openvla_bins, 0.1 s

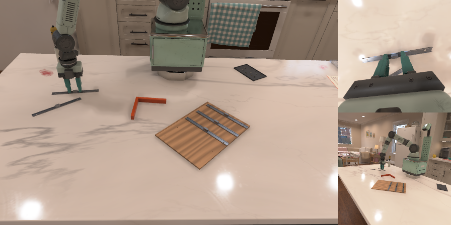R -420 -105 1110, -4 78 62, 98 -8 17, 34. Camera 649, 4 -78 -62

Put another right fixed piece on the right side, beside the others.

128 128 128 128 128 128 73
